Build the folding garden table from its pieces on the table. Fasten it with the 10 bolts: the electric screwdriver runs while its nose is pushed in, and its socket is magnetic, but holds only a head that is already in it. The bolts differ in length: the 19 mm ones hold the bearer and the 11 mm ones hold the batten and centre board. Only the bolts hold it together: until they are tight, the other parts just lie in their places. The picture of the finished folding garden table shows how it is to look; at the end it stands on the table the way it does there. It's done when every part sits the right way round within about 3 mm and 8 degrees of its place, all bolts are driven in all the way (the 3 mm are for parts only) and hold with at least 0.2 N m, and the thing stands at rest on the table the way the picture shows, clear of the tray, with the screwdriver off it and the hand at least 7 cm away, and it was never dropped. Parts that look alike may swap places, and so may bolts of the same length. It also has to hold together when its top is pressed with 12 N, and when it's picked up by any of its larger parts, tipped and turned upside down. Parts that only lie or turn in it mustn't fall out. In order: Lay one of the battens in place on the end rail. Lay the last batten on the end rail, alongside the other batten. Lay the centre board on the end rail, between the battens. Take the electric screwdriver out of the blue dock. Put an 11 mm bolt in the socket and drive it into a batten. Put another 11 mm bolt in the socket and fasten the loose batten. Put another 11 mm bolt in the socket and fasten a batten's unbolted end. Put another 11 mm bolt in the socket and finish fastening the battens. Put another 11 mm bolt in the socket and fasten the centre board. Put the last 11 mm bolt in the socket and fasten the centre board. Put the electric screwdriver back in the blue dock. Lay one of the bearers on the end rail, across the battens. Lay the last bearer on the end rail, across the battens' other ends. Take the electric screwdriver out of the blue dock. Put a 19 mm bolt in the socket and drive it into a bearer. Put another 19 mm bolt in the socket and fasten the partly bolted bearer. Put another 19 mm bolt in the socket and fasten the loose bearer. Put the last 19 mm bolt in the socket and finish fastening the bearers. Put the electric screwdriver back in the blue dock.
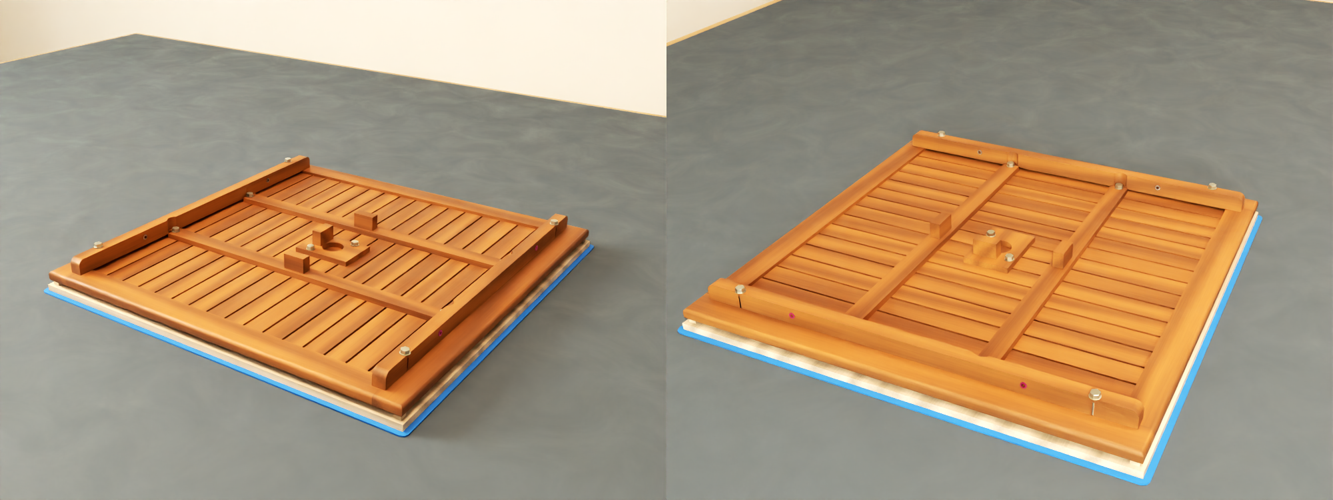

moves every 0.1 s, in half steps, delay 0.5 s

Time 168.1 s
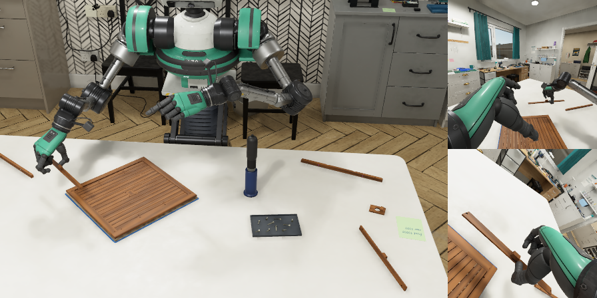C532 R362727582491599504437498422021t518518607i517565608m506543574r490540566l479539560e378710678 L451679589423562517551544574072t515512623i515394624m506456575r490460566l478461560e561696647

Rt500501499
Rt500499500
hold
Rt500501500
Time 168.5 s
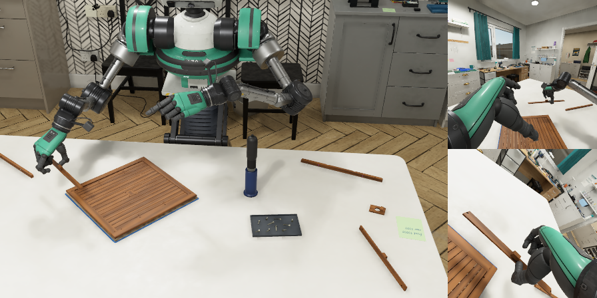C532 R362727582491599504437498422020t518519607i517565608m506543574r490540566l479539560e378710678 L451679589423562517551544574072t515512623i515394624m506456575r490460566l478461560e561696647

Rt500499501
Rt500501499
Rt500499500
Rt500501499
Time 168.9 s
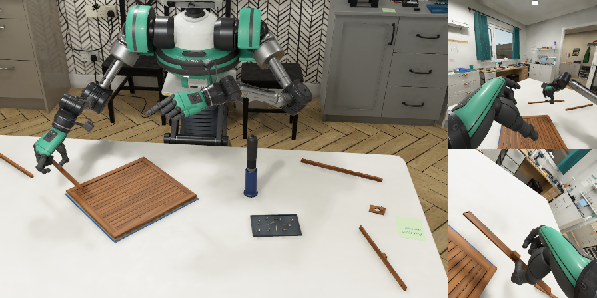C532 R362727582491599504437498422020t518519607i517565608m506543574r490540566l479539560e378710678 L451679589423562517551544574072t515512623i515394624m506456575r490460566l478461560e561696647

Rt500499501
Rt500501499
Rt500499501
Rt500501499
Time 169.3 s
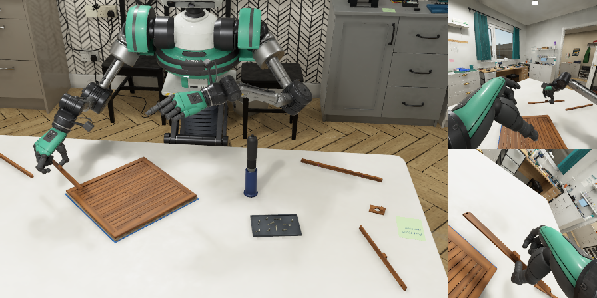C532 R362727582491599504437498422021t518518607i517565608m506543574r490540566l479539560e378710678 L451679589423562517551544574072t515512623i515394624m506456575r490460566l478461560e561696647

Rt500503499
Rt500501500
Rt499501501
Rt499501500
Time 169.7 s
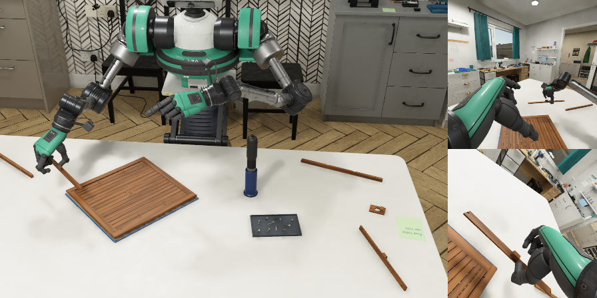C532 R362727582491599504437498422021t518519607i517565608m506543574r490540566l479539560e378710678 L451679589423562517551544574072t515512623i515394624m506456575r490460566l478461560e561696647

hold
Rt500501499
hold
hold
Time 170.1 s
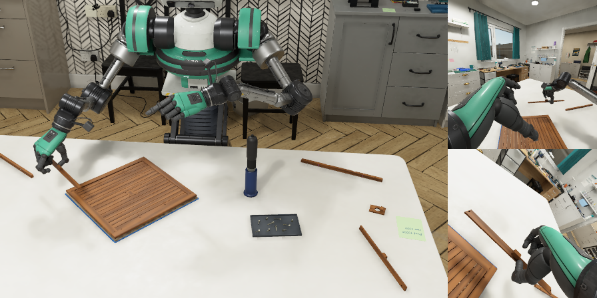C532 R362727582491599504437498422018t518521606i517565608m506543574r490540566l479539560e378710678 L451679589423562517551544574072t515512623i515394624m506456575r490460566l478461560e561696647

Lt500492502i499508502
Lt502468499i499526505
Lt505449479i501545503
Lt505455458i502544499
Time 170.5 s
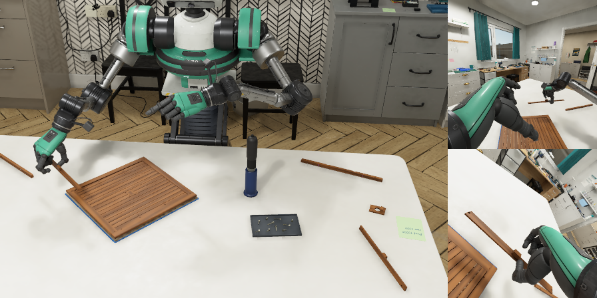C532 R362727582491599504437498422018t517522606i517565608m506543574r490540566l479539560e378710678 L451679589423562517551544574072t515512623i515394624m506456575r490460566l478461560e561696647

Rt501500500
Lt501495476i501511498l499500500
Lt500500493i501506498
Lt500500496
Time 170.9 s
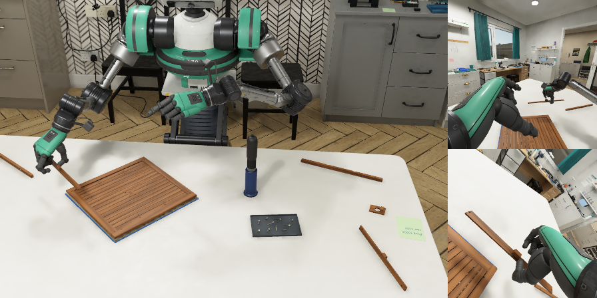C532 R362727582491599504437498422017t517522606i517565608m506543574r490540566l479539560e378710678 L451679589423562517551544574055t516500625i514405627m506456575r490460566l478461560e561696647

hold
hold
Li500498501
Li500498501
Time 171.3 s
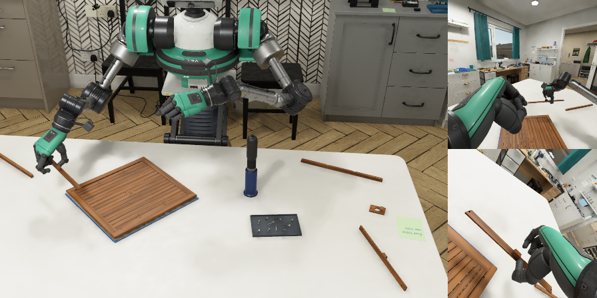C532 R362727582491599504437498422017t518522606i517565608m506543574r490540566l479539560e378710678 L451679589423562517551544574000t521456584i516448626m506456575r490460566l478461560e561696647

hold
Rt499500500
hold
hold
hold
